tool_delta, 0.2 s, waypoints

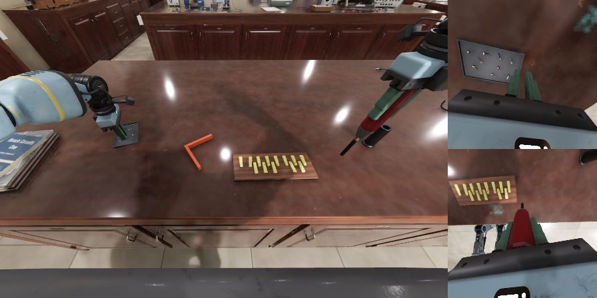R 374 218 295, 0 100 0, 98 0 20, 33. L -410 442 443, 0 100 -1, 30 -1 -96, 12. Base. Head 0 50. Camera 502, 0 77 64, 100 0 0

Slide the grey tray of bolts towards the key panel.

R500500499500500500467 L500500500 B500510500
